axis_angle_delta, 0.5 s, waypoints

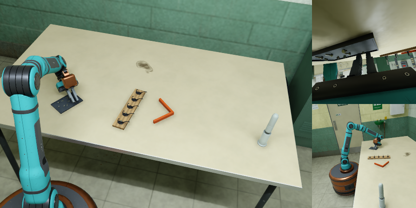R 540 267 20, -23 -78 -58, 96 -29 0, 12. Base. Camera -185 -755 1199, 59 39 -71, 59 -80 5

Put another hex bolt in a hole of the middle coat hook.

position: 0.0 0.0 -0.2; gripper: 2.0
